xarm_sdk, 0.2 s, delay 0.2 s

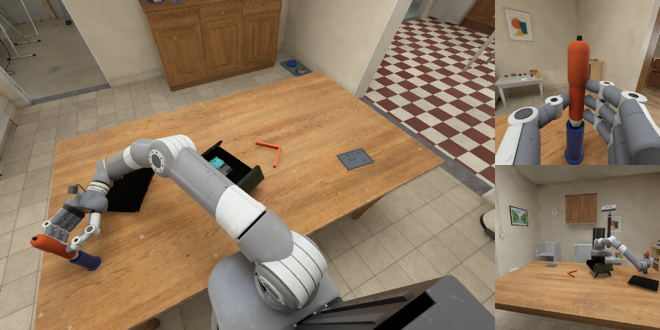R 405 532 153, -87 49 -1, 49 87 -2, 21, tips 0 -24 175, 30 21 177, 0 20 178, -30 21 178. Base. Camera 9 125 774, 56 -26 -79, -42 -91 0
arm.set_servo_cartesian([405.1, 532.2, 152.9, -116.6, -88.7, 87.1])
arm.set_gripper_position(119)
arm.move_thumb(0.0, -24.3, 175.2)
arm.move_index(30.3, 20.7, 177.4)
arm.move_middle(0.0, 20.4, 178.0)
arm.move_ring(-30.3, 20.6, 178.0)
base.move(0.0, 0.0, 0.0)

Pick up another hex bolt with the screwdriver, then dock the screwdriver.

arm.set_servo_cartesian([405.0, 532.6, 148.8, -114.0, -88.8, 84.5])
arm.set_gripper_position(39)
arm.move_thumb(0.0, -2.7, 166.1)
arm.move_index(30.3, 9.8, 172.7)
arm.move_middle(0.0, 7.5, 173.2)
arm.move_ring(-30.3, 8.1, 173.6)
